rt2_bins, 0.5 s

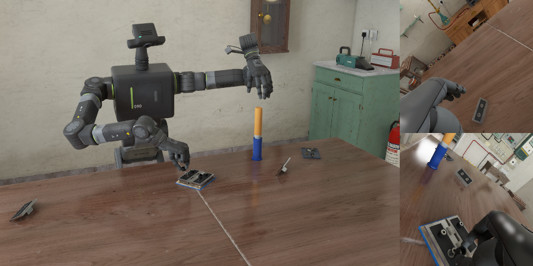R 562 58 64, 6 19 -98, 30 93 20, 4, tips 16 33 124, 16 58 126, 7 45 63, -10 43 56, -22 41 51. L 485 395 312, 0 -1 -100, -100 -3 0, 96, tips 15 12 123, 21 -106 124, 4 -106 125, -13 -107 122, -28 -104 102. Base. Camera 1865 -276 671, -90 28 -33, 30 95 -2

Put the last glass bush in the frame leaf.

0 129 133 125 129 128 126 255 128 128 128 128 128 128 128 128 128 128 128 128 128 128 128 128 128 128 128 128 128 0 128 128 128 128 128 128 128 128 128 128 128 128 128 128 128 128 128 128
